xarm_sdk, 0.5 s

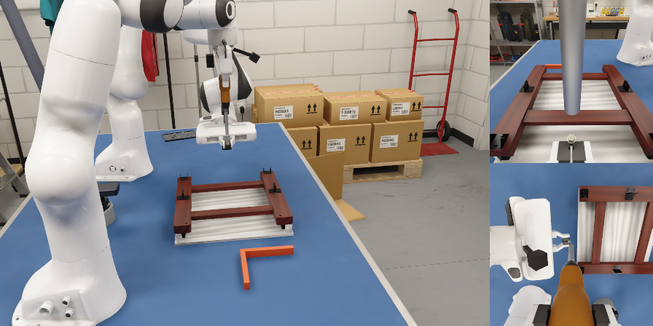R 401 168 353, 0 -1 -100, 0 -100 1, 35. L 401 183 142, -1 -97 -25, -100 1 0, 2. Camera 320 -1137 618, 9 92 -38, 99 -11 -3
right.set_servo_cartesian([400.6, 168.0, 352.6, 179.5, -0.1, -0.1])
right.set_gripper_position(375)
left.set_servo_cartesian([400.5, 183.4, 141.9, -179.1, -75.8, -91.3])
left.set_gripper_position(18)

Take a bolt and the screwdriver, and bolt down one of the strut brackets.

right.set_servo_cartesian([400.6, 169.6, 349.6, 179.6, -0.1, 0.0])
right.set_gripper_position(0)
left.set_servo_cartesian([401.3, 183.0, 142.0, -179.0, -75.9, -91.4])
left.set_gripper_position(2)
